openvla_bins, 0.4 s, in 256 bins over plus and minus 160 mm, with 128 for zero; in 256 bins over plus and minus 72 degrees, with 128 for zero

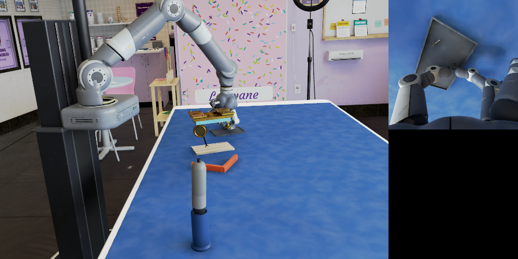R 150 -9 1727, 0 94 35, -63 -27 73, 8, tips 0 -17 158, 30 124 157, 0 14 160, -30 123 158. Base. Camera 504, -6 -96 -28

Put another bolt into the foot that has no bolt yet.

129 132 126 129 144 133 13 128 128 128 128 128 128 128 128 128 128 128 128 128 128 128
